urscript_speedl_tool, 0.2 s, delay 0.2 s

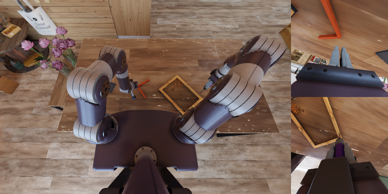R 450 709 386, -1 100 0, 86 1 50, 31. L -92 820 440, 15 83 54, -98 20 -5, 10. Base. Head 0 68. Camera 920, 0 93 37, 100 0 0

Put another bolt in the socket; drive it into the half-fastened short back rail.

speedl(in_tool([0.000, 0.000, 0.000, 0.00, 0.00, 0.00]), a=5) # right
rq_move(254) # right
speedl(in_tool([-0.063, 0.211, 0.013, -0.50, 0.65, -0.68]), a=5) # left
rq_move(228) # left
set_base([0.000, 0.000, 0.00])
set_head([0.00, 0.00])
